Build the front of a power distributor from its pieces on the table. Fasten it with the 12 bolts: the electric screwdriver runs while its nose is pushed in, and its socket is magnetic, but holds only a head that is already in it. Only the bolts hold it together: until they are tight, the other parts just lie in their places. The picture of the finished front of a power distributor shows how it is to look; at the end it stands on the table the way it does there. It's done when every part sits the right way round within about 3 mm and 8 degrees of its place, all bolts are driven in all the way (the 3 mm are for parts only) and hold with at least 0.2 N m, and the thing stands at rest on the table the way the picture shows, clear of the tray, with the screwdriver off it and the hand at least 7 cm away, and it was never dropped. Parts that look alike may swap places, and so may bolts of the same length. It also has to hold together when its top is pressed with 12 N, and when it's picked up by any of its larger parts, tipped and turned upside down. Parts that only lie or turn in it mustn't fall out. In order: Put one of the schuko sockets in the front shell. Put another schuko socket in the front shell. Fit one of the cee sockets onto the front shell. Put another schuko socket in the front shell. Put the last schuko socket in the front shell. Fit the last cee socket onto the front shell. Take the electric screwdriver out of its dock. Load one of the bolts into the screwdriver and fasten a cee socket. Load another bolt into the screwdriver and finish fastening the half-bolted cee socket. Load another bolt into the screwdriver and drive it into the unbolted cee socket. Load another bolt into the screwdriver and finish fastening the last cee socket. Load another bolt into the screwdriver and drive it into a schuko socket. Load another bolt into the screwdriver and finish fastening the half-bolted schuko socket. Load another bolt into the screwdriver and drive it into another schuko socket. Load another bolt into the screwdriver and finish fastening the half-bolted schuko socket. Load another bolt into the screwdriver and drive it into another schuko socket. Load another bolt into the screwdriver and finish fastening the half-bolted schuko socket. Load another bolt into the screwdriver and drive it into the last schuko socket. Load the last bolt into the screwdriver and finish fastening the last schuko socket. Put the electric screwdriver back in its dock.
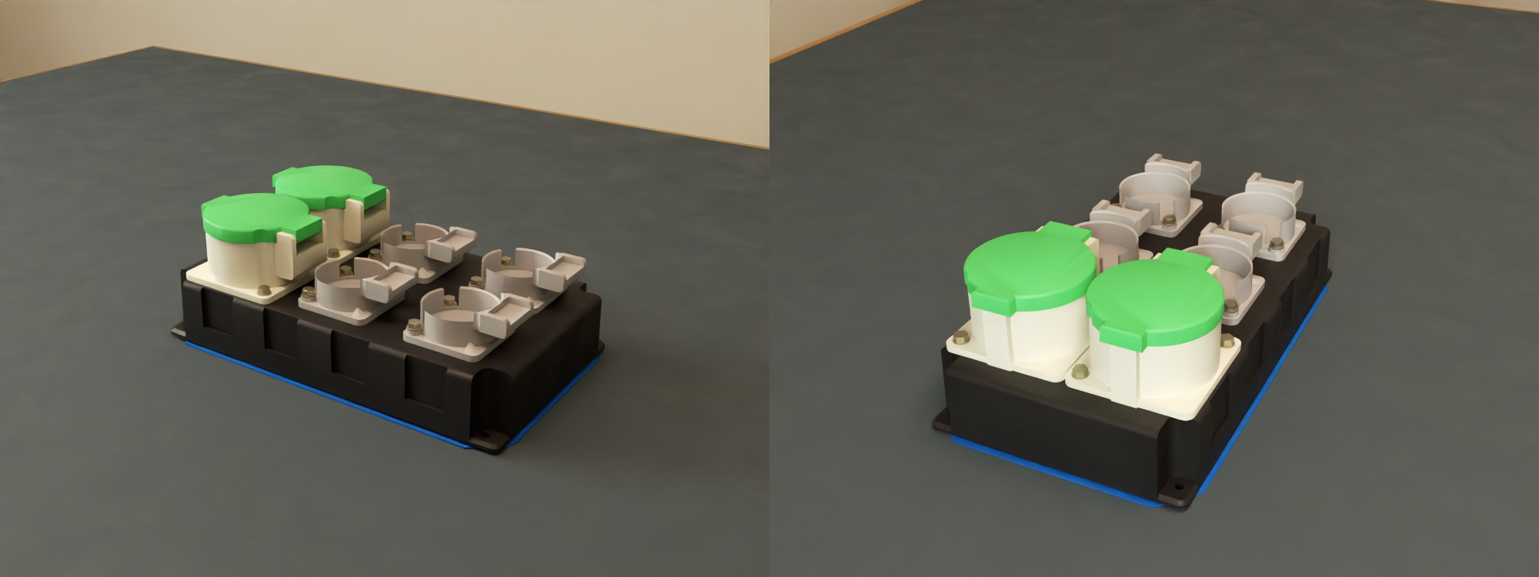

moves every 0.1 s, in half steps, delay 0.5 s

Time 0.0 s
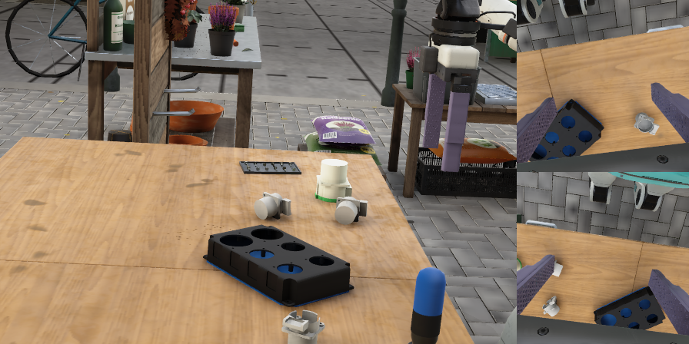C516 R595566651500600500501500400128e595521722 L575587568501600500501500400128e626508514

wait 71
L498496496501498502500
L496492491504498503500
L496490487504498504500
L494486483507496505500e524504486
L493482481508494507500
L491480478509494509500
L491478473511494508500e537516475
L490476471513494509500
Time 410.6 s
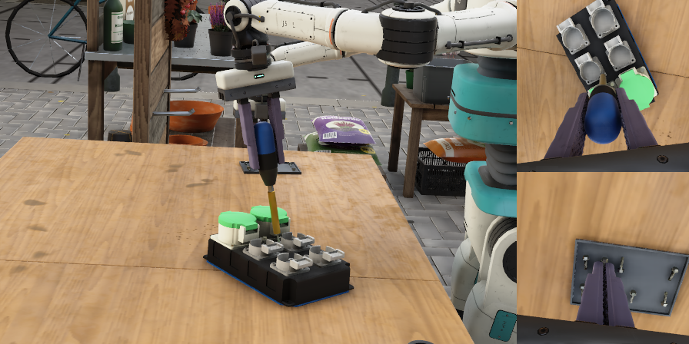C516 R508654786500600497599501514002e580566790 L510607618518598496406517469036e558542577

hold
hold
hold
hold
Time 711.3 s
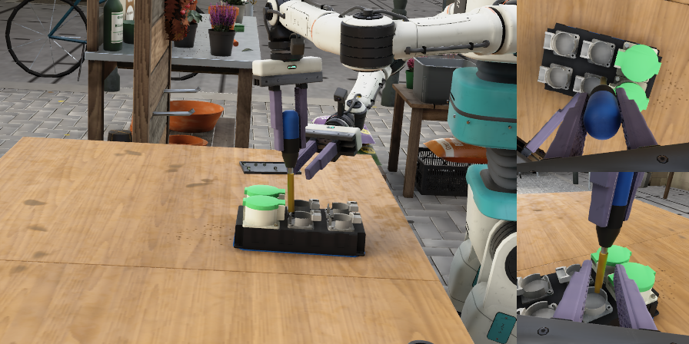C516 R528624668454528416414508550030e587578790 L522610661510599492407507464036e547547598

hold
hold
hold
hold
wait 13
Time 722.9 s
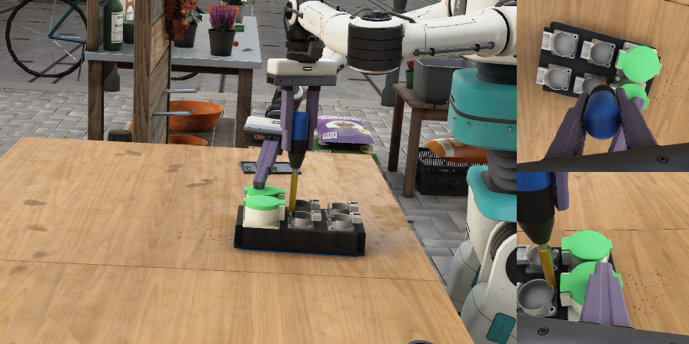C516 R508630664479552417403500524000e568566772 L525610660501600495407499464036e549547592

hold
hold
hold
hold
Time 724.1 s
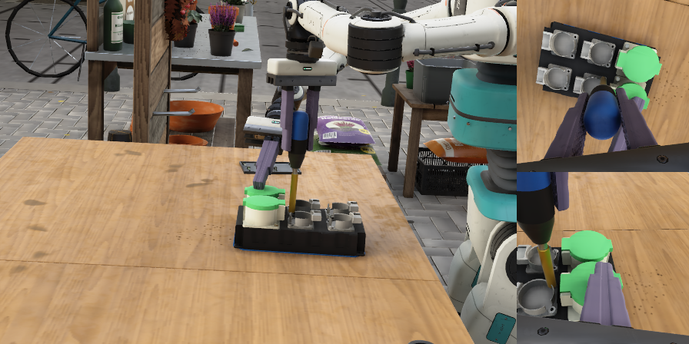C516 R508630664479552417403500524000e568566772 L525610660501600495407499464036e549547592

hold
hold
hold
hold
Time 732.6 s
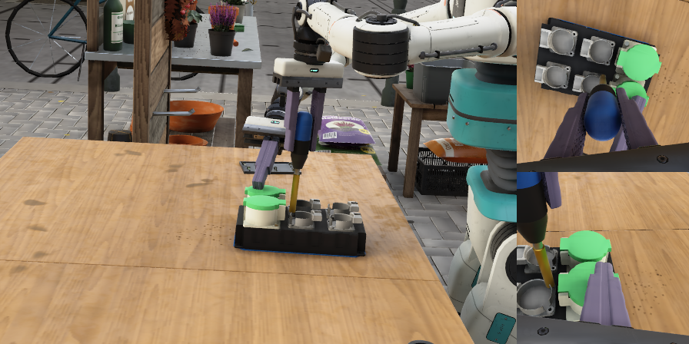C516 R507630664479551417403500524000e568566772 L527610660496600499407496464036e551548588

hold
R515548508 L519496493496500511500
L519496497492500511500
L521496498491502513500
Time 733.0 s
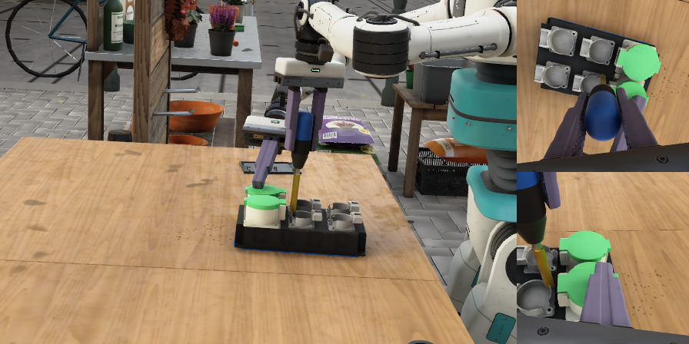C516 R507630664479551417403500524000e568566772 L527609660495600499407495464037e551548588

L521496497493502512500
L519496493495502512500
L519496488498502510500
L518496487501502511500
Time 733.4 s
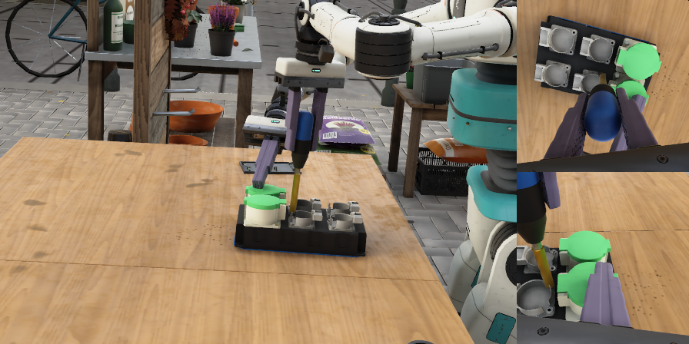C516 R508630664479551417403500524000e568566772 L527609660495600500407496464036e552548587

hold
L519496493495500512500
L518496496
hold
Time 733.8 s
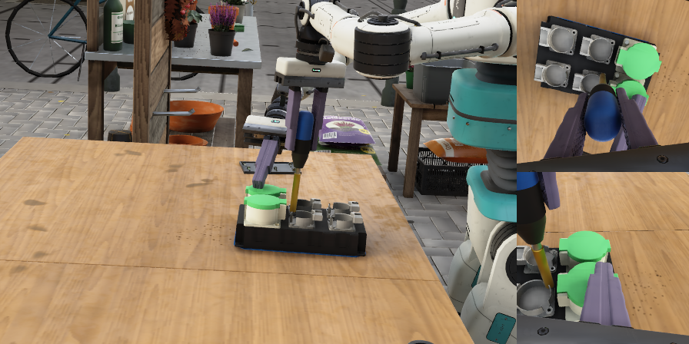C516 R508630664479551417403500524000e568566772 L527609660495600500407495464036e552548588

L519496493495502512500
hold
hold
hold
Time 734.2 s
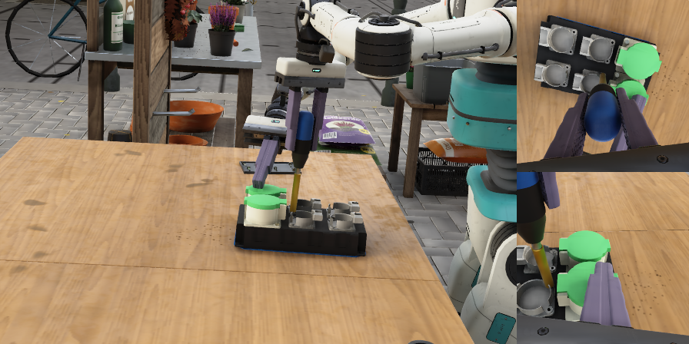C516 R508630664479551417403500524000e568566772 L527609660495600501407496464036e552548587

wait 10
R514548506
hold
hold
hold
hold
hold
hold
hold
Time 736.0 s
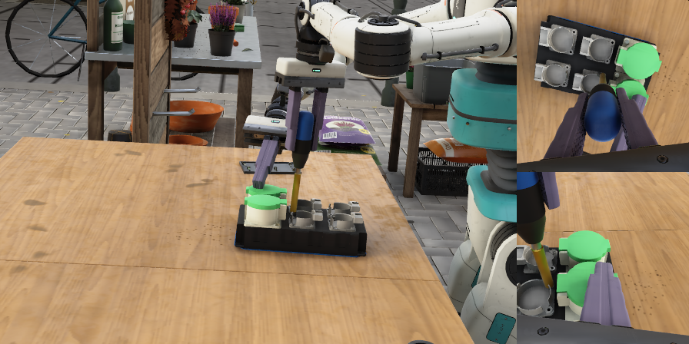C516 R508630664479551417403500524000e568566772 L527609660495600500407496464036e552548587

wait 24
L514496493495502509500
L513496494495502507500
L511496495494500505500
L509494496496500504500
L504494496496502500500
L501496497495502498500
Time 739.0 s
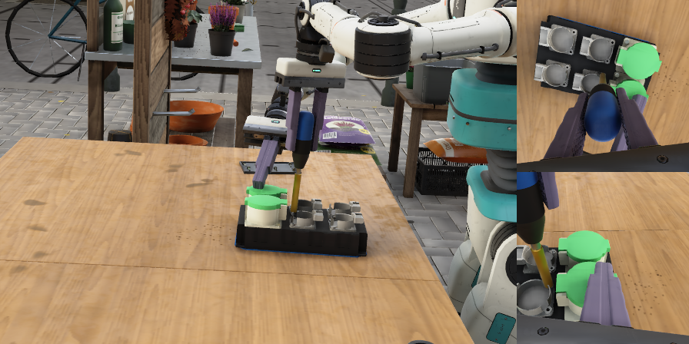C516 R508630664479551417403500524000e568566772 L527609660495600500407496464036e552548587

R514546506 L499496498496500497500
L499496498496500496500
L496498500496502493500
R514548506 L495498498496502493500
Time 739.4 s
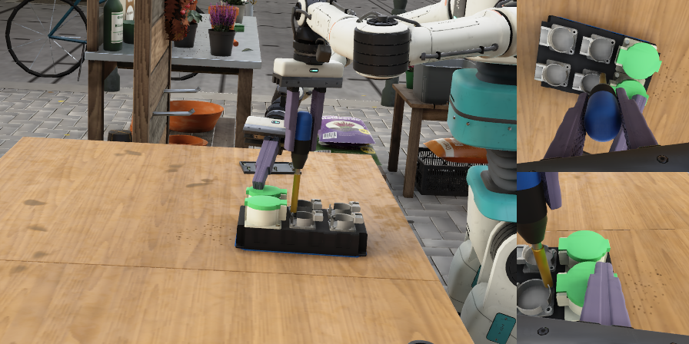C516 R508630664479552417403500525000e568566772 L527610660497600500407498464036e551548588

L493498499498500492500
L493498499497500490500
R512548505 L494498501498500492500
L494498501498500492500
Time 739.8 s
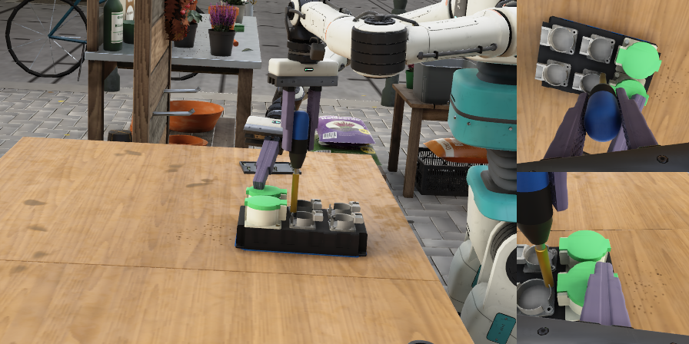C516 R508630664478552417403499525000e568566772 L525610661501600498407500464036e550548591

L494498501e495492512
L496498500499500494500
hold
hold
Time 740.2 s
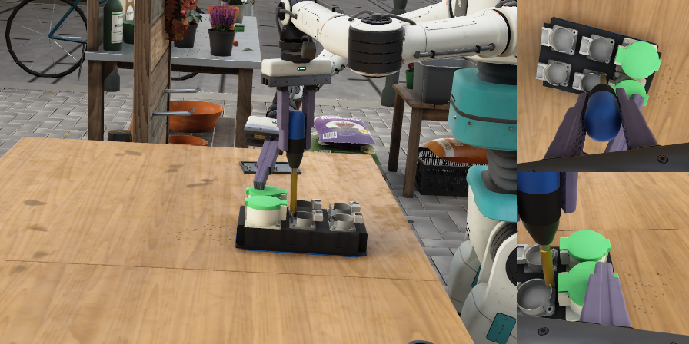C516 R508630664478552417403499525000e568566772 L524610661505600498406504465036e549548593

hold
hold
hold
hold
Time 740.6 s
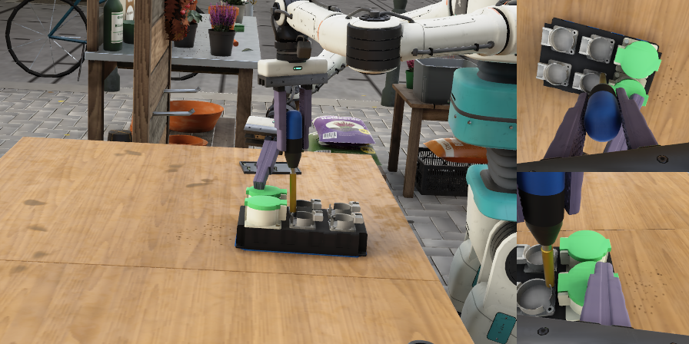C516 R508630664478552417403499525000e568566772 L523610661507600497407506465036e548547594

hold
hold
hold
hold
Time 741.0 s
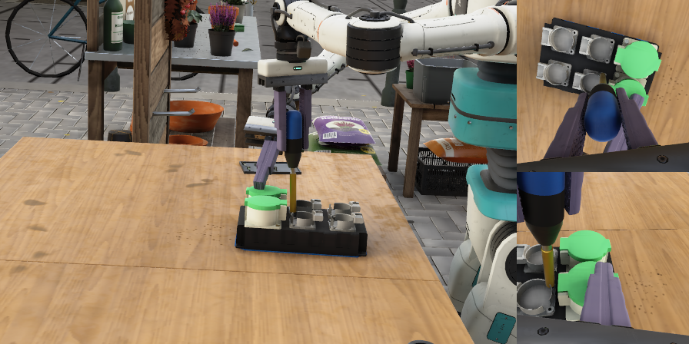C516 R508630664479552417403499525000e568566772 L523610661507600497407506465036e548548594

hold
hold
hold
hold
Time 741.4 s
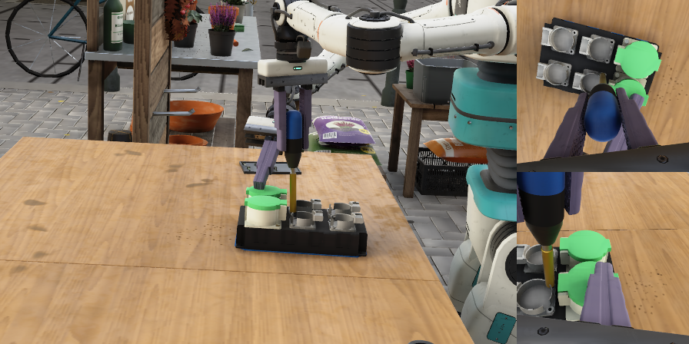C516 R508630664479552417403499525000e568566772 L523610661507600497407506465036e548548594

hold
hold
hold
hold
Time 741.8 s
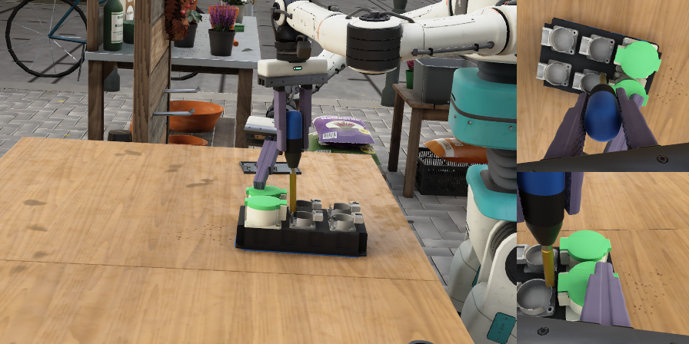C516 R508630664479552417403499525000e568566772 L523610661507600497407506465036e548548594

hold
hold
hold
hold
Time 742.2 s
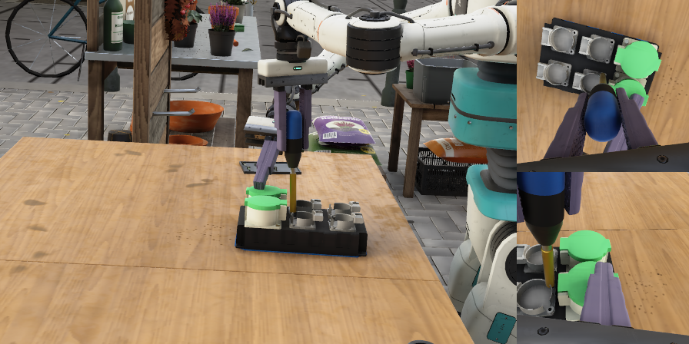C516 R508630664479552417403499525000e568566772 L523610661507600497407506465036e548548594

hold
hold
hold
hold
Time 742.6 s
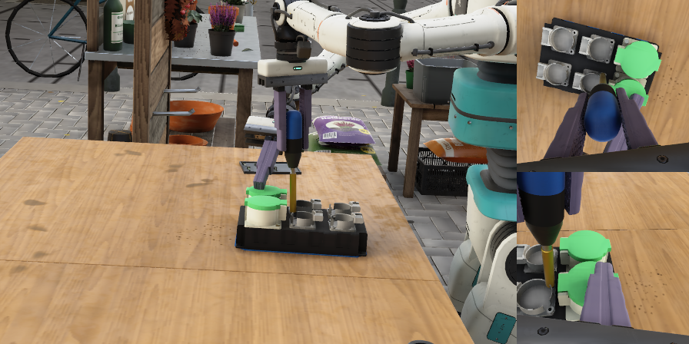C516 R508630664479552417403499525000e568566772 L523610661507600497407506465036e548548594

hold
hold
hold
hold
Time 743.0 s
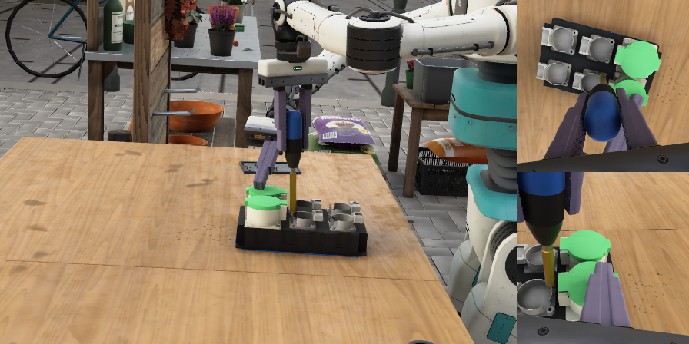C516 R508630664479552417403499525000e568566772 L523610661507600497407506465036e548548594

hold
hold
hold
hold
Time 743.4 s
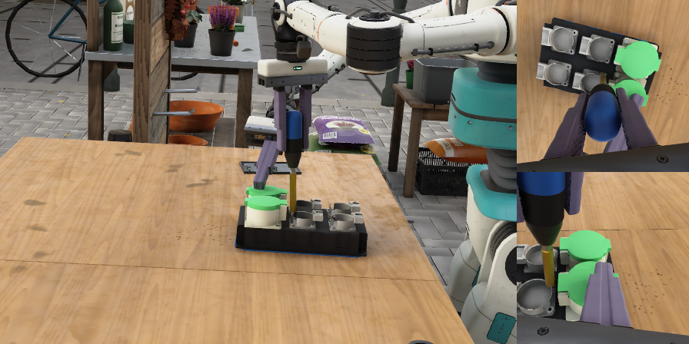C516 R508630664479552417403499525000e568566772 L523610661507600497407506465036e548548594

hold
hold
hold
hold
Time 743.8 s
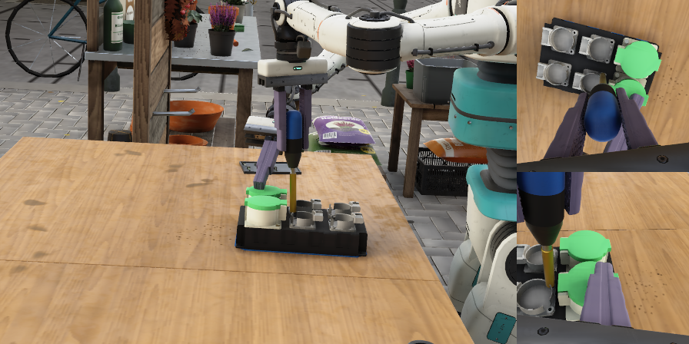C516 R508630664479552417403499525000e568566772 L523610661507600497407506465036e548548594

hold
hold
hold
hold
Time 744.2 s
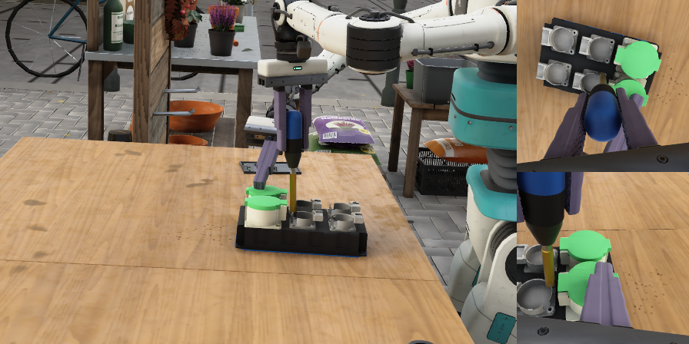C516 R508630664479552417403499525000e568566772 L523610661507600497407506465036e548548594

hold
hold
hold
hold
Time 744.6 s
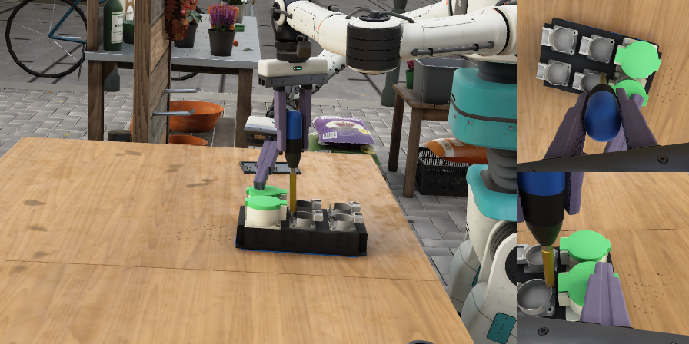C516 R508630664479552417403499525000e568566772 L523610661507600497407506465036e548548594

hold
hold
hold
hold
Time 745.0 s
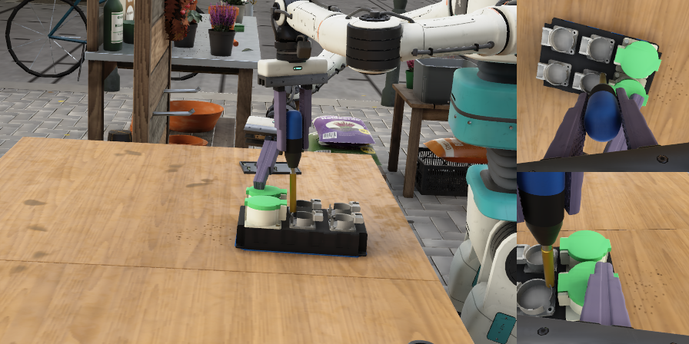C516 R508630664479552417403499525000e568566772 L523610661507600497407506465036e548548594

hold
hold
hold
hold
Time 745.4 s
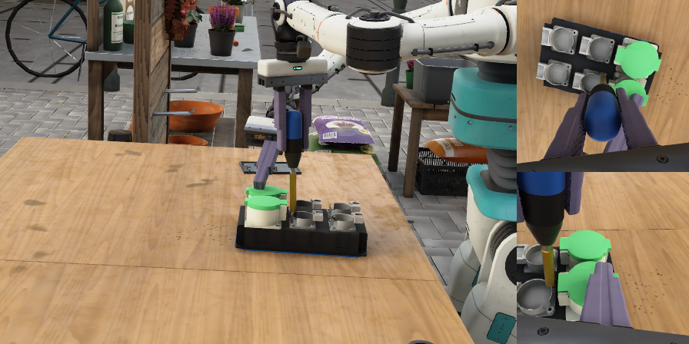C516 R508630664479552417403499525000e568566772 L523610661507600497407506465036e548548594

hold
hold
hold
hold
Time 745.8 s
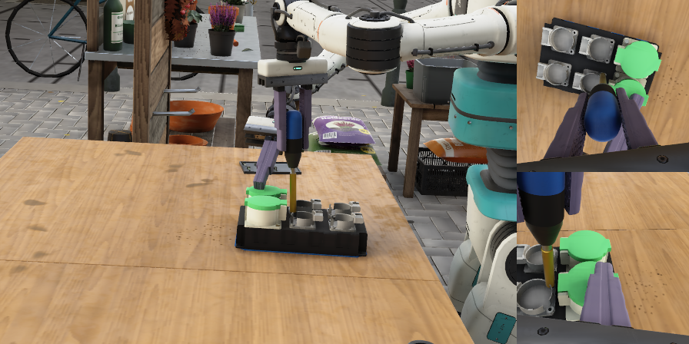C516 R508630664479552417403499525000e568566772 L523610661507600497407506465036e548548594

hold
hold
hold
hold
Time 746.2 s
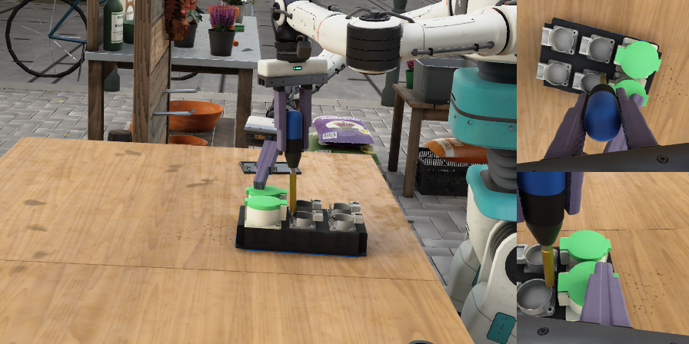C516 R508630664479552417403499525000e568566772 L523610661507600497407506465036e548548594

hold
hold
hold
hold
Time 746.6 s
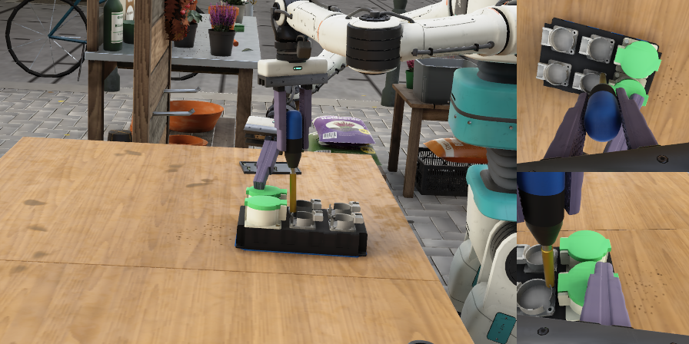C516 R508630664479552417403499525000e568566772 L523610661507600497407506465036e548548594

hold
hold
hold
hold
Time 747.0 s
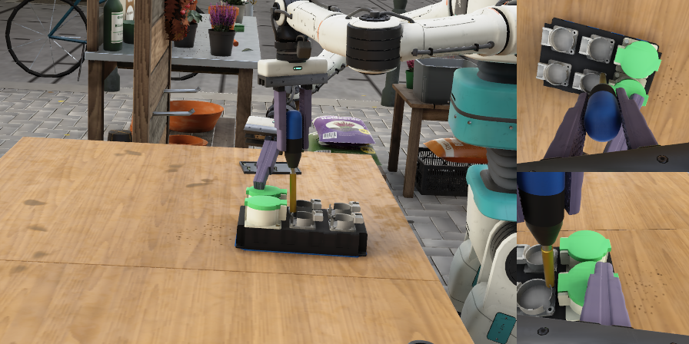C516 R508630664479552417403499525000e568566772 L523610661507600497407506465036e548548594

hold
hold
hold
hold
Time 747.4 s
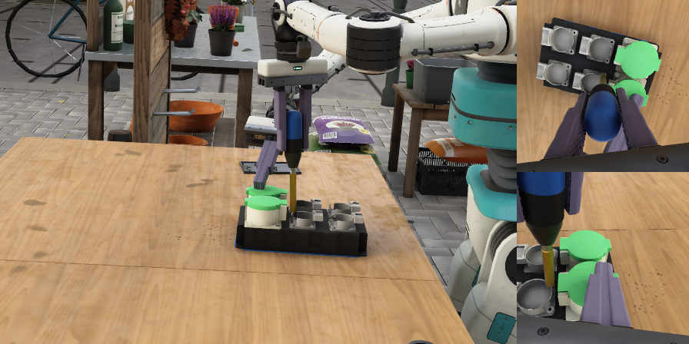C516 R508630664479552417403499525000e568566772 L523610661507600497407506465036e548548594

hold
hold
hold
hold
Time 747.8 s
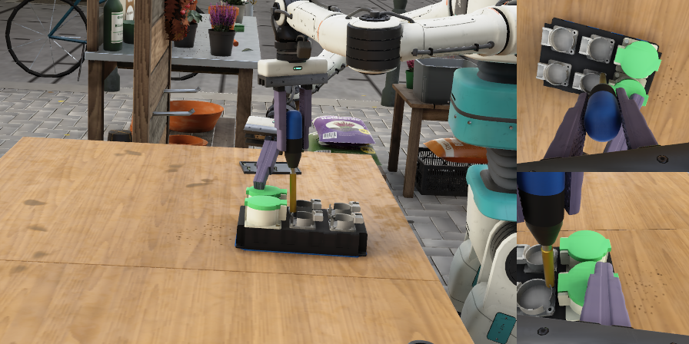C516 R508630664479552417403499525000e568566772 L523610661507600497407506465036e548548594

hold
hold
L496496497502498495500
L493496495505498493500
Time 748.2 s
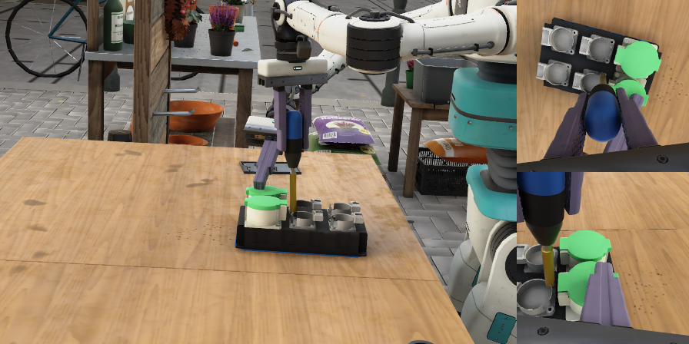C516 R508630664479552417403499525000e568566772 L523610661507600497407506465036e548548594

L493496490507500492500
L495496489510500493500
L494496487510498493500
L494496487512498492500
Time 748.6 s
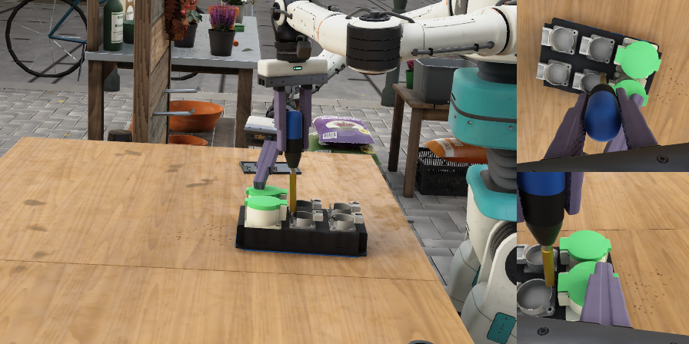C516 R508630664479552417403499525000e568566772 L523610661507600497407506465036e548548594

L493496486513500491500
L491496487513500491500
L488498488509498487500
L486498489505498482500
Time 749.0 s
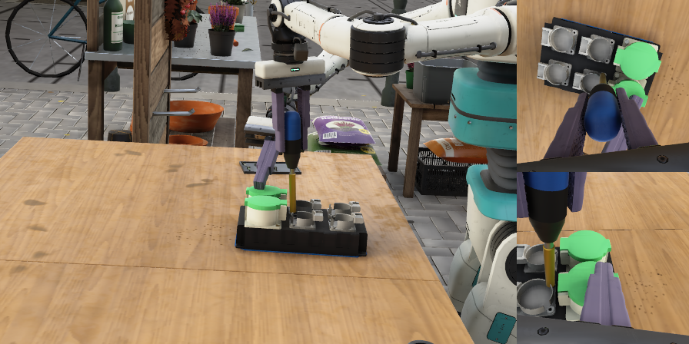C516 R508630664479552417403499525000e568566772 L523610660509600501407509465036e550548592

R510550506 L488498488505498482500
R510550506511498495500
L499496485505498493500
L507496483506498499500
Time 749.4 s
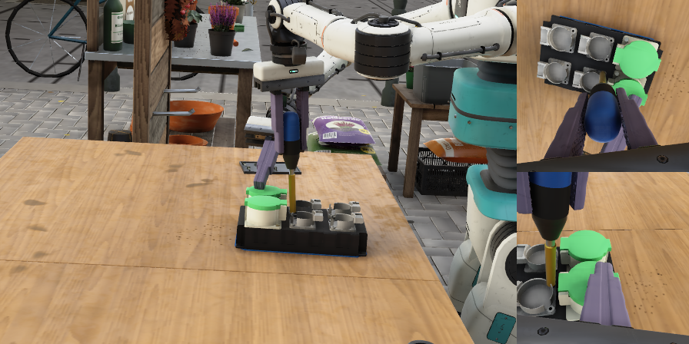C516 R508630664479551417403499525000e568566772 L522610659510599506407511466036e551549589

L511496481508496503500
L512496483508496503500
L507496483506498499500
hold
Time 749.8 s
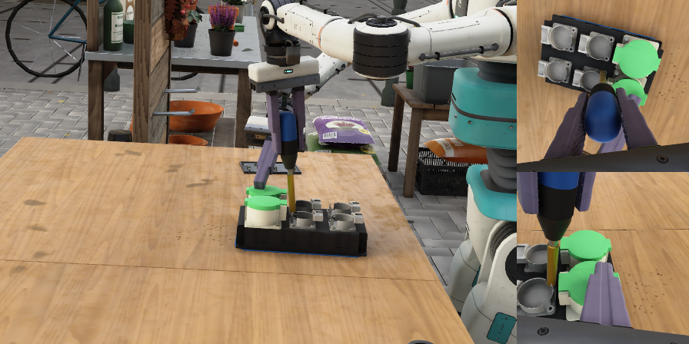C516 R508630664479552417403499524000e568566772 L521610659512599506407514466036e551549590

L496498484504500489500
L490498485504500485500
L486498485504500480500
L485498483504498480500
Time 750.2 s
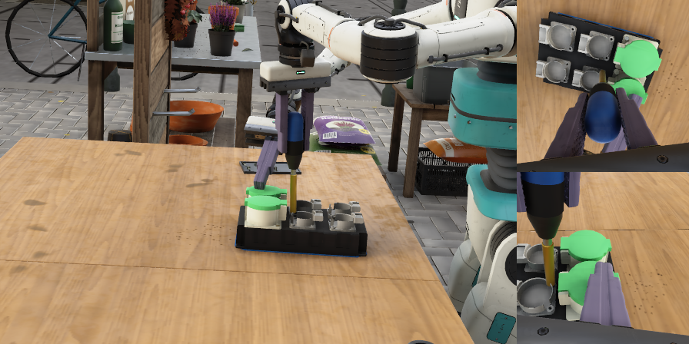C516 R508630664479551417403499524000e568566772 L524610659504600509406507465036e553549585

L489498483505498482500
L494498483505498487500
L502496481504498494500
L509496482504498500500
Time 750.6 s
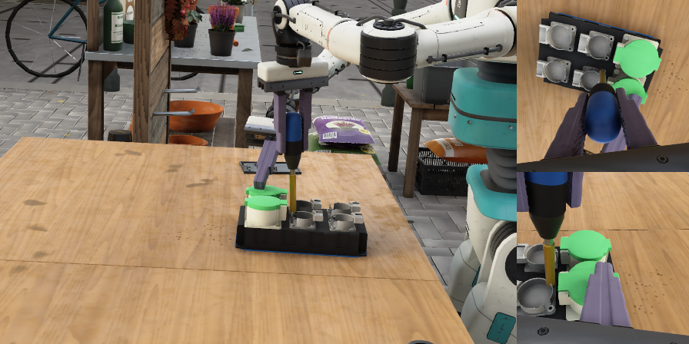C516 R508630664479551417403499524000e568566772 L523610659507599509406510466036e553550586

L511496481504498503500
L512496483504496504500
L510496484503498501500
hold
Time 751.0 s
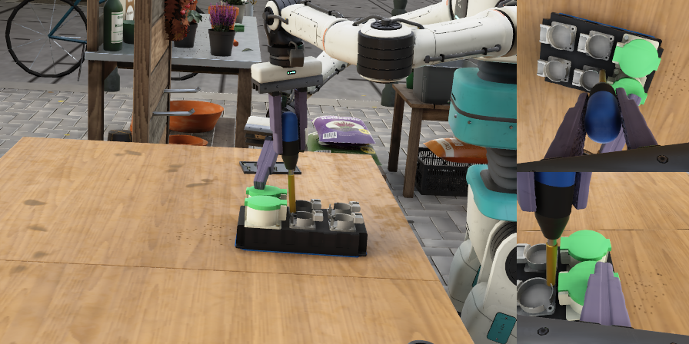C516 R508630664479551417403499524000e568566772 L522610659510599509407513466036e552550587

L498496483505500491500
L491496482505500487500
L488496481505500484500e499494498
L488498481506498481500
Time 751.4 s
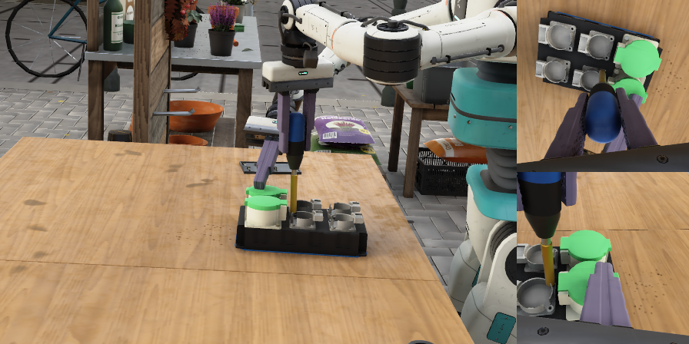C516 R508630664479551417403499524000e568566772 L524610659503599510406506465036e554550584

L490498480505498484500
L495498480
L502496481504498496500
L510496484503498501500
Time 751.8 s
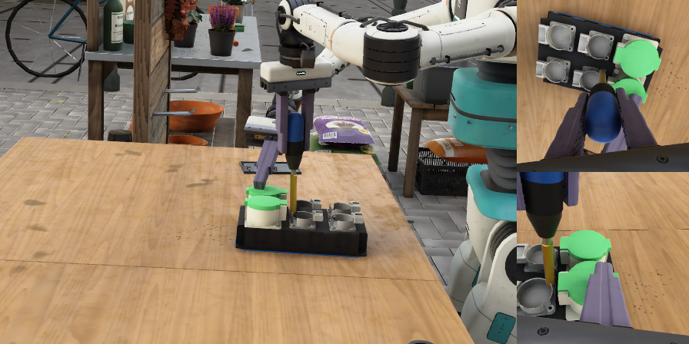C516 R508630664479551417403499524000e568566772 L523610658505599511406509466036e554550584

L513496485502496504500
L513496487501498506500
L511498486502498504500
hold
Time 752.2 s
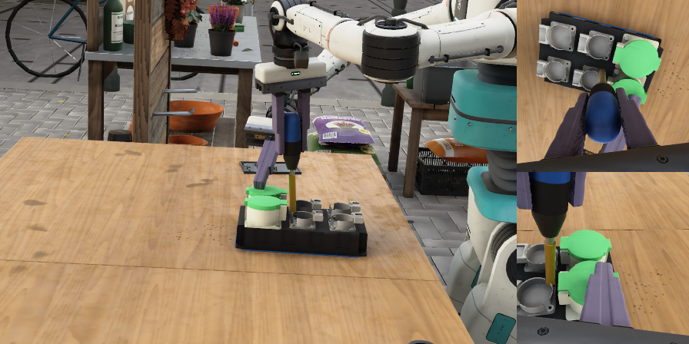C516 R508630664479551417403499524000e568566772 L522610658508599511407511466036e554549585

L501498484504500494500
L496498482506500490500
L497498481506500490500
hold
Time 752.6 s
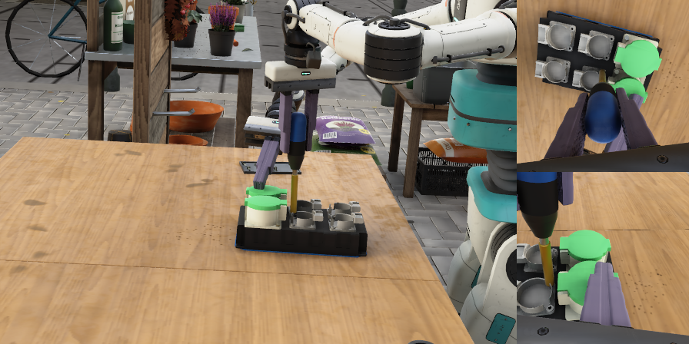C516 R508630664479551417403499524000e568566772 L525610659501599510406505465036e555549583

hold
hold
hold
hold
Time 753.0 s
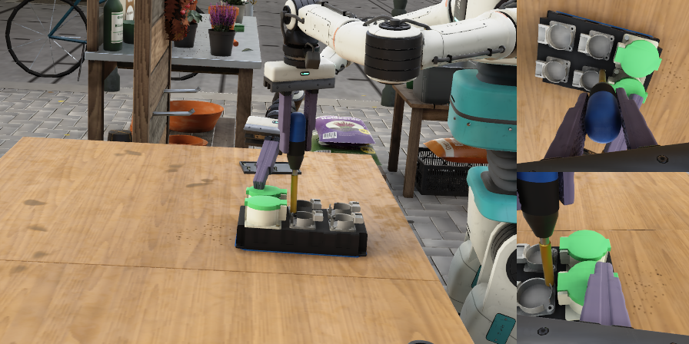C516 R508630664479551417403499524000e568566772 L524610658503599511406506465036e555549582

hold
hold
hold
hold
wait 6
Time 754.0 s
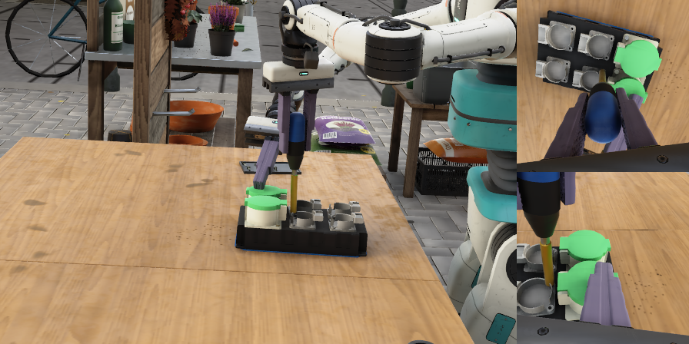C516 R508630664479551417403499524000e568566772 L524610658503599511406507466036e555549583

hold
hold
hold
hold
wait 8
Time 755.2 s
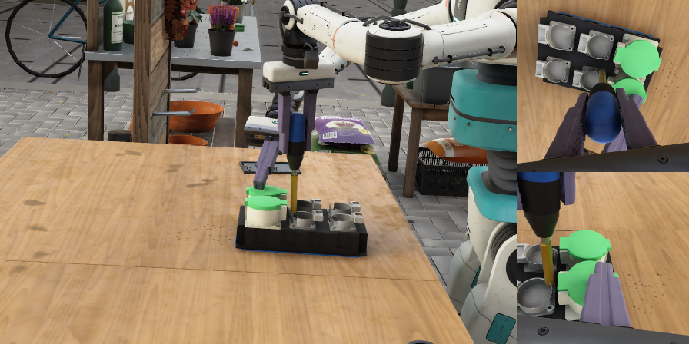C516 R508630664479551417403499524000e568566772 L524610658503599511406507466036e555549582

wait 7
L501498484
hold
hold
L501498484
hold
hold
